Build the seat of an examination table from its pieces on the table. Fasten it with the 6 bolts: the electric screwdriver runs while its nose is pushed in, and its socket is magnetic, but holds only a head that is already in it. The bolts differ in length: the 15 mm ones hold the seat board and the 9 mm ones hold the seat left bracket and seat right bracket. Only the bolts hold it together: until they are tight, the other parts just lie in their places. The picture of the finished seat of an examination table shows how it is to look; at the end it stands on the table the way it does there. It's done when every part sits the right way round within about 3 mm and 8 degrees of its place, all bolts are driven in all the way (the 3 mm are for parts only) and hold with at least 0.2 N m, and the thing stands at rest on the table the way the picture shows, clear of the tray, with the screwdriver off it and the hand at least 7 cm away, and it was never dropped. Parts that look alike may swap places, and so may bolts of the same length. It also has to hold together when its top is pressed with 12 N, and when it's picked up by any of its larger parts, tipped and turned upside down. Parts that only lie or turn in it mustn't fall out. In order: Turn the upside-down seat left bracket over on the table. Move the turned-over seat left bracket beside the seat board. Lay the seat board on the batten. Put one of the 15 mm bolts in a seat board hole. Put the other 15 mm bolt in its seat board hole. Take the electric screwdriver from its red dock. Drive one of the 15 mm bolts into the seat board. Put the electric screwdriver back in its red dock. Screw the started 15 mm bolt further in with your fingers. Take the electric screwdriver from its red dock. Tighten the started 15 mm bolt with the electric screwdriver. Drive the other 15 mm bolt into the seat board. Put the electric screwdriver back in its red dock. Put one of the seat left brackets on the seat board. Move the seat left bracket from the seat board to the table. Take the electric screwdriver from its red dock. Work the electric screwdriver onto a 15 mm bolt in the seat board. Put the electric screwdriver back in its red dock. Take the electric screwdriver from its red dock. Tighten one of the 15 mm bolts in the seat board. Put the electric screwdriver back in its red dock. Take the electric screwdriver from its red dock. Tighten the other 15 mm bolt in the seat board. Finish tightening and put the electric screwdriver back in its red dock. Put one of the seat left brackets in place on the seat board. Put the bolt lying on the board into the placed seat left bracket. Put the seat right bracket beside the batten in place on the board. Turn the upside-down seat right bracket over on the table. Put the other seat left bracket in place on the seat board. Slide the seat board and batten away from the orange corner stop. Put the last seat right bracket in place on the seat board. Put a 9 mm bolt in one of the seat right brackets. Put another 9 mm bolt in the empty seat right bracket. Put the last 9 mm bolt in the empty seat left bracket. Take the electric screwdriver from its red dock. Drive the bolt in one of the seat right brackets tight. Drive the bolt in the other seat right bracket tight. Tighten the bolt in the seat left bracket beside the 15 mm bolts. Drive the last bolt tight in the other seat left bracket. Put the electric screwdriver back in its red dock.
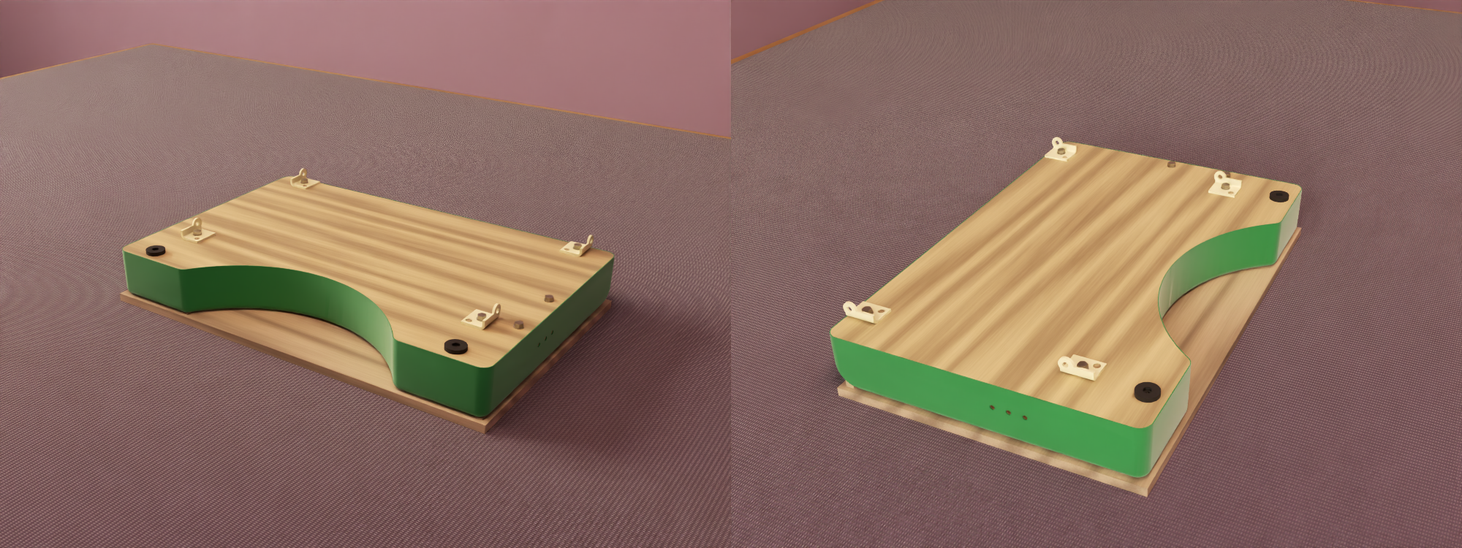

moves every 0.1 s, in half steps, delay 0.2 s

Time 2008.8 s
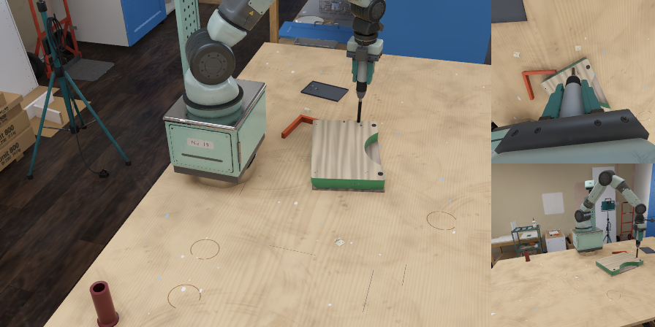C536 R577701629501600503591500458032e528585595

hold
hold
hold
hold
hold
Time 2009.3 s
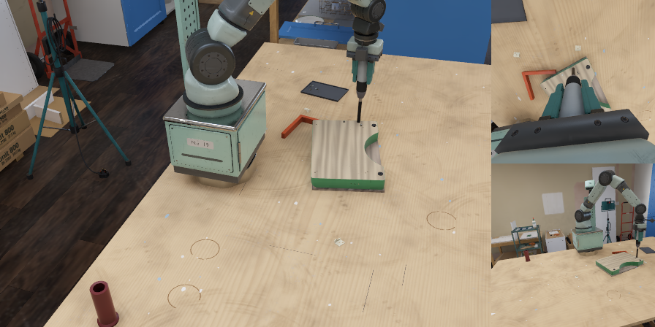C536 R577701629501600503591500458032e528585595

hold
hold
hold
hold
hold
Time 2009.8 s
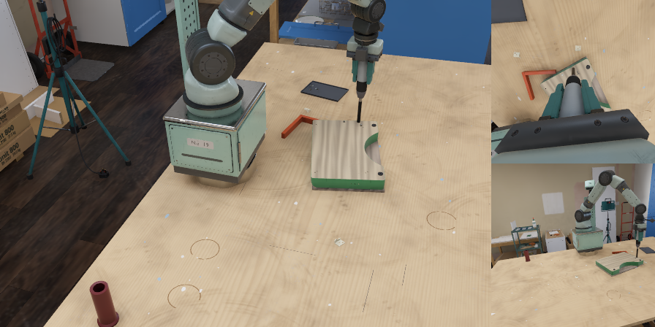C536 R577701629501600503591500458032e528585595

R499502498
hold
hold
R500502500
hold
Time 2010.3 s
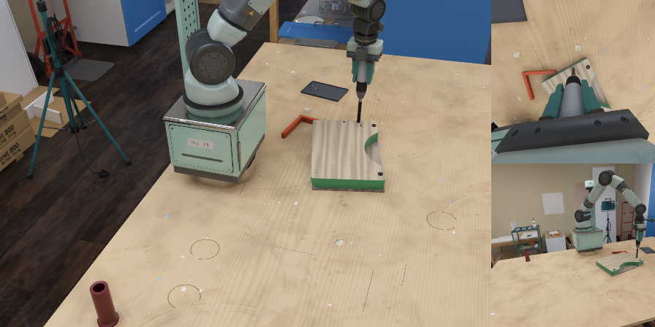C536 R577701629501600503591500458032e528585595

hold
hold
hold
hold
hold
